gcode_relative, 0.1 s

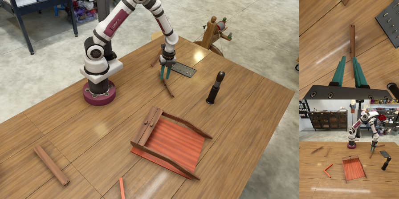R 192 314 60, 0 -1 -100, 63 78 -1, 22. Camera 682 -484 829, -41 56 -72, 75 65 8

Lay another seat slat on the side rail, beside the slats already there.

G91 G1 X-2.3 Y5.0 Z-3.7 A0.0 B0.2 C1.9 S21.3
